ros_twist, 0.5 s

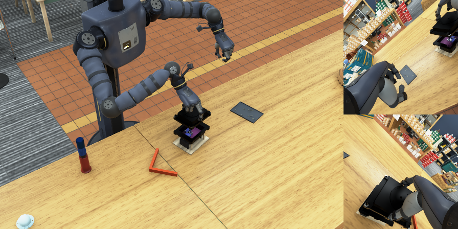R 582 -79 200, 1 1 -100, 100 -5 1, 84, tips 15 -2 125, 24 97 126, 6 97 125, -10 43 56, -22 42 51. L 497 272 263, 0 0 -100, -97 25 0, 8, tips 17 -30 106, 18 -64 108, 6 -43 74, -10 -40 66, -21 -39 60. Base. Camera 1391 -1172 1415, -48 56 -67, 76 64 -1

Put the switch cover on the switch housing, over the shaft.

right_twist: {linear: {x: -0.007, y: 0.007, z: -0.063}, angular: {x: 0.00, y: 0.00, z: 0.04}}
right_gripper: {position: 0.069}
right_thumb: {thumb_x: 0.000, thumb_y: 0.000, thumb_z: 0.000}
right_index: {index_x: 0.000, index_y: 0.000, index_z: 0.000}
right_middle: {middle_x: 0.000, middle_y: 0.000, middle_z: 0.000}
right_ring: {ring_x: 0.000, ring_y: 0.000, ring_z: 0.000}
right_little: {little_x: 0.000, little_y: 0.000, little_z: 0.000}
left_twist: {linear: {x: 0.000, y: 0.000, z: 0.000}, angular: {x: 0.00, y: 0.00, z: 0.00}}
left_gripper: {position: 0.008}
left_thumb: {thumb_x: 0.000, thumb_y: 0.000, thumb_z: 0.000}
left_index: {index_x: 0.000, index_y: 0.000, index_z: 0.000}
left_middle: {middle_x: 0.000, middle_y: 0.000, middle_z: 0.000}
left_ring: {ring_x: 0.000, ring_y: 0.000, ring_z: 0.000}
left_little: {little_x: 0.000, little_y: 0.000, little_z: 0.000}
cmd_vel: {linear: {x: 0.000, y: 0.000}, angular: {z: 0.000}}
